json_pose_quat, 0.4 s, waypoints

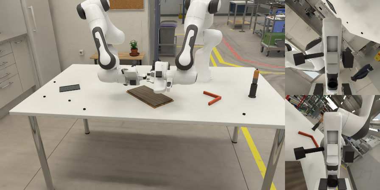R 519 -30 940, 0 100 0, 71 1 70, 15. L 519 1 940, 0 -100 -1, 71 1 -71, 27. Camera 1842 160 1439, -90 -14 -42, -14 99 -3
{"right": {"position": [0.519, -0.030, 0.940], "rotation": [0.272, -0.271, -0.654, -0.651], "gripper": 0.015}, "left": {"position": [0.519, 0.001, 0.940], "rotation": [0.269, 0.271, 0.656, -0.651], "gripper": 0.027}}

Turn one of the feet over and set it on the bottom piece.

{"right": {"gripper": 0.009}, "left": {"position": [0.519, -0.004, 0.940]}}
